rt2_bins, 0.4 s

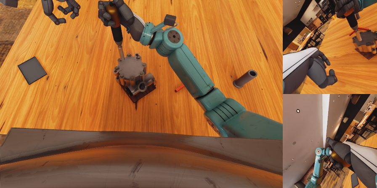R 429 137 362, -50 82 29, 87 48 13, 0, tips 68 94 79, 21 38 82, 5 30 71. L 542 278 259, 1 0 -100, -66 75 0, 8, tips 18 -30 107, 18 -64 108, 7 -43 74. Base. Head 3 66. Camera 122 3 594, 40 2 -92, 4 -100 0

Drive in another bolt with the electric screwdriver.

0 151 112 123 128 128 128 255 128 128 128 128 128 128 128 128 128 128 128 128 128 128 128 233 128 128 128 128 128 128 128 128 128 128 128 128 128 128
